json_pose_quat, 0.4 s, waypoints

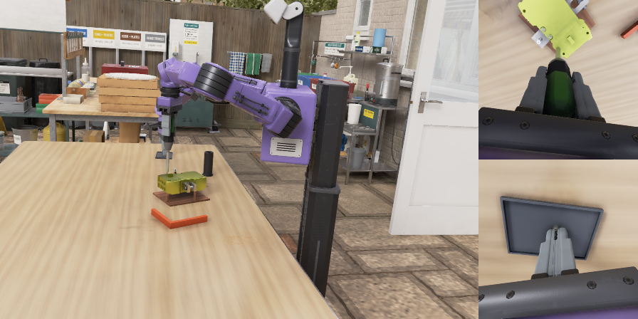R 586 -431 776, -4 -2 -100, 47 -88 0, 2. L 455 129 999, 0 0 -100, 26 96 0, 32. Base. Camera 132 1656 1320, 4 -97 -25, -100 -6 7
{"right": {"position": [0.586, -0.431, 0.776], "rotation": [0.005, 0.970, 0.240, -0.022], "gripper": 0.002}, "left": {"position": [0.455, 0.129, 0.999], "rotation": [0.002, 0.133, 0.991, -0.001], "gripper": 0.032}, "base": [0.000, 0.000, 0.000]}

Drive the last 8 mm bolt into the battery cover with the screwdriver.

{"right": {"position": [0.587, -0.431, 0.775], "rotation": [0.005, 0.970, 0.240, -0.024], "gripper": 0.004}, "left": {"position": [0.457, 0.130, 0.995], "rotation": [0.003, 0.133, 0.991, 0.001], "gripper": 0.026}}
